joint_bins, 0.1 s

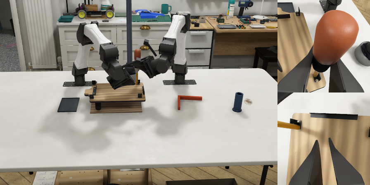R joints 29 29 77 79 55 104, 338 8 134, -36 47 -81, 93 30 -24, 17. L joints 24 6 110 67 27 89, 254 26 205, -38 -81 -45, -91 41 2, 29. Camera 1876 -40 835, -90 5 -44, 5 100 0

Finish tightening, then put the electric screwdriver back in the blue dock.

128 128 128 128 128 128 59 128 128 128 128 128 128 64
